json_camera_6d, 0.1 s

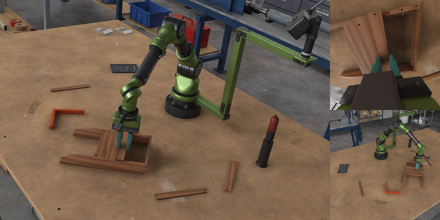R -150 127 1464, -16 84 51, 98 18 2, 25. Camera 1696, 11 -85 -51
{"arm": {"position": [-0.150, 0.127, 1.464], "rotation": [0.078, -0.508, 0.858, 0.984, 0.178, 0.016], "gripper": 0.025}}

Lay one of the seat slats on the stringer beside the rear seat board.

{"arm": {"position": [-0.152, 0.128, 1.465], "rotation": [0.077, -0.509, 0.858, 0.984, 0.178, 0.017], "gripper": 0.000}}
